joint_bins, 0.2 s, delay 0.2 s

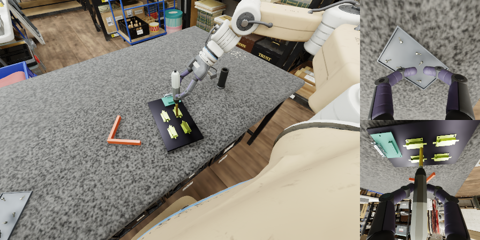R joints 95 69 -93 101 -55 24 -27, 435 -296 162, 23 61 -76, -93 37 1, 20, tips 0 -18 145, 0 19 146. L joints 95 43 -111 87 -71 3 142, 425 348 25, 1 -1 -100, -99 -13 -1, 12, tips 0 15 130, 0 -14 131. Torso joints 441. Base. Head -37 52. Camera 86 -46 543, 49 -37 -79, -60 -80 0

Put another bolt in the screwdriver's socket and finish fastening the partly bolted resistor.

128 128 128 128 128 128 128 10 128 128 128 128 128 128 128 128 128 128 128 128 128 23 128 128 128 128 128 128 128 128 128 128 128 128
